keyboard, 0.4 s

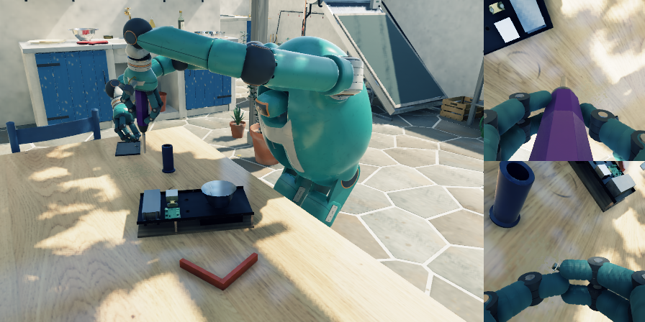R -384 482 1289, 38 65 -66, -39 -53 -75, 0, tips 0 -5 128, 12 5 130, -12 4 130. L -276 313 1047, -11 96 27, -96 -17 20, 23, tips 0 20 145, 12 -20 146, -12 -20 146. Base. Camera 590, 1 39 92, 100 -1 0

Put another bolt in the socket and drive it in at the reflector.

R> d25 r2 s52 i1 e13 l23 L> x15
